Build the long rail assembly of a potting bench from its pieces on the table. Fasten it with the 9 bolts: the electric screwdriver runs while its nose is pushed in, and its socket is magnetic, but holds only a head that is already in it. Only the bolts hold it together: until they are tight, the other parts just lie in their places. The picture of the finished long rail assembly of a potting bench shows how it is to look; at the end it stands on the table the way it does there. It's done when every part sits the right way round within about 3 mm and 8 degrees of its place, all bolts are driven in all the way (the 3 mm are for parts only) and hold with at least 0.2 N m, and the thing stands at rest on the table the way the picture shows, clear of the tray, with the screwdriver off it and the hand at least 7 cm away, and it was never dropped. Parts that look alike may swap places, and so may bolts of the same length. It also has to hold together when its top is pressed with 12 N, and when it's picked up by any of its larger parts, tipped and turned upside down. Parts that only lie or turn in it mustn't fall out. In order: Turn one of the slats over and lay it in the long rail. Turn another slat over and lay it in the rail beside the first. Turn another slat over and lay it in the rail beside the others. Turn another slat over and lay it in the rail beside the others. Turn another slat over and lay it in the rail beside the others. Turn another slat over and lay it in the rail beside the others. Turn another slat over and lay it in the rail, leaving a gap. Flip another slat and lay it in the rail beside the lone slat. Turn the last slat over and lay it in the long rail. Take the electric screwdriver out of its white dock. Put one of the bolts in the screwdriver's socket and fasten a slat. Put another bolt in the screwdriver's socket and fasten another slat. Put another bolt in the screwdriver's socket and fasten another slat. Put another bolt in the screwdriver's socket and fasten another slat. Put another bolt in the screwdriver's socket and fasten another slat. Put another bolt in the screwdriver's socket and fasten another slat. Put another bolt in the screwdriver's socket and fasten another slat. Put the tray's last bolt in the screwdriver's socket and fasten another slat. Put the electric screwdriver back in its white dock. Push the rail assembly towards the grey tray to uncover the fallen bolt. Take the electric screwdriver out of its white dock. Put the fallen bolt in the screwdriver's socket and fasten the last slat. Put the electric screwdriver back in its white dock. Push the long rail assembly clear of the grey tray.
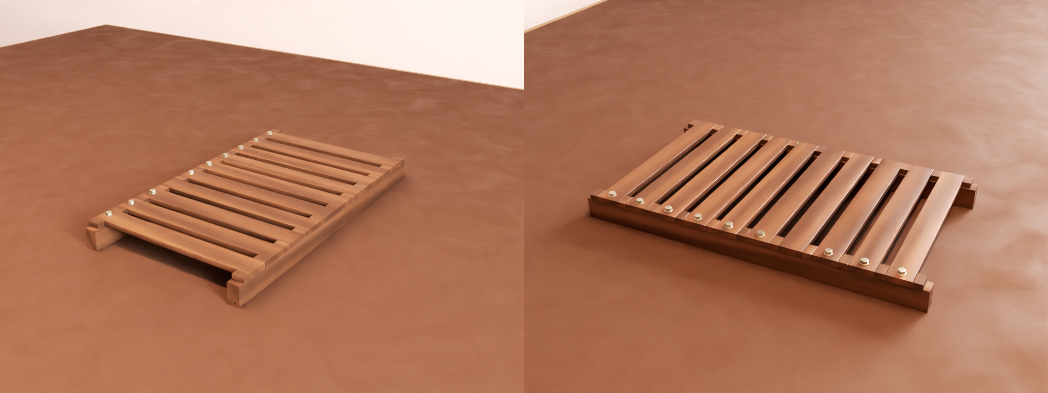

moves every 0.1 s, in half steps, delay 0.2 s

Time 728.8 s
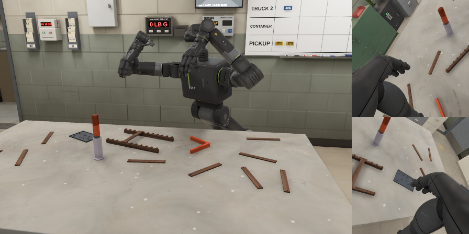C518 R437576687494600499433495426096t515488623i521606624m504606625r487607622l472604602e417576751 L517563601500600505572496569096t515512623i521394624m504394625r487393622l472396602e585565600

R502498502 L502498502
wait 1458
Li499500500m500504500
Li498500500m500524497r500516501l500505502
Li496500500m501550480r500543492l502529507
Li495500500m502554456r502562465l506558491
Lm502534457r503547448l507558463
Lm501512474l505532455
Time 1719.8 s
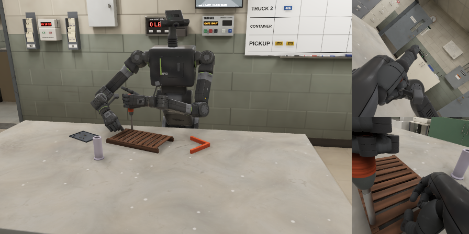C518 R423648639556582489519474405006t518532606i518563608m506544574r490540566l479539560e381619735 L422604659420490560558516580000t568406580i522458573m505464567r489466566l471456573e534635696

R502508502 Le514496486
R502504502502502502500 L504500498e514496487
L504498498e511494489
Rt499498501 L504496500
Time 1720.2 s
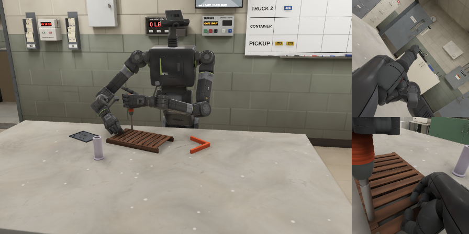C518 R423651639556582488519474405006t518533606i518563608m506544574r490540566l479539560e382620735 L422603659420490560558516580000t568406580i522458573m505464567r489466566l471456573e537634694

L504490500
L504484500m500498495r500499496e510492483
R502500502 L502478500e513486475
R502492502t498498502 L502480502e513484473
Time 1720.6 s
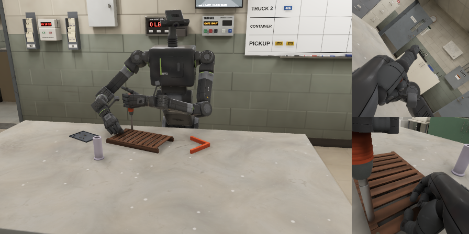C518 R423651639555583489518474405006t518532606i518563608m506544574r490540566l479539560e382620735 L422603659421490560558515580000t568406580i522458573m505464567r488466566l471456573e538633692

R502480502 L502484500m500498495r500499496e511488479
R502466502t499499501 L502486502
R502464500t500501499 L502488502
R502478500t501501499 L502492502
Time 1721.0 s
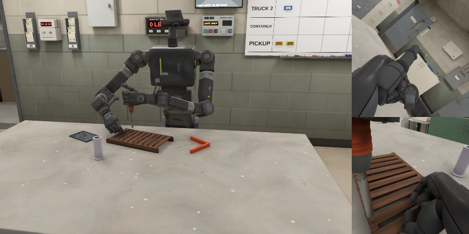C518 R423649639555583489519475405008t517530607i518563608m506544574r490540566l479539560e381619735 L422600659420490560558515580000t568406580i522458573m505464567r489466565l471456573e540631688

R502492502 Lr500499496
R502498502
hold
hold
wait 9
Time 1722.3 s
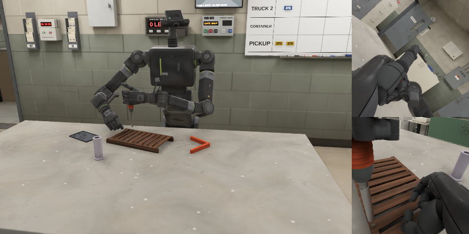C518 R423645639555583489519475405007t518531606i518563608m506544574r490540566l479539560e380618735 L422599659420490560558515580000t568406580i522458573m505464567r489466565l471456573e541630687

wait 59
R502492502 L502484502
R502486502 L504468500
R498484500500504500500 L508464497500500500500
R492490499502510502500 L515476490502498500500
R484496496506520503500 L525484477506496499500
R477498493509528505500 L536484464510492499500e532488482
